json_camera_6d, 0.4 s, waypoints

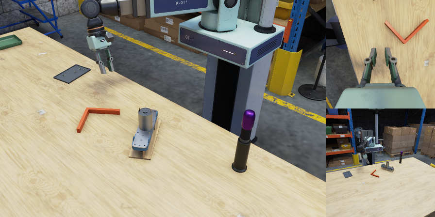R -217 -153 1258, 21 92 33, -76 36 -54, 22. Base. Camera 753, 0 -81 -58
{"arm": {"position": [-0.217, -0.153, 1.258], "rotation": [0.614, 0.134, -0.777, -0.760, 0.364, -0.538], "gripper": 0.022}, "base": [0.000, 0.000, 0.000]}

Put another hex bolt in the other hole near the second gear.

{"arm": {"position": [-0.279, -0.188, 1.342], "rotation": [0.451, -0.024, -0.892, -0.849, 0.295, -0.437], "gripper": 0.023}, "base": [0.000, 0.000, 0.000]}
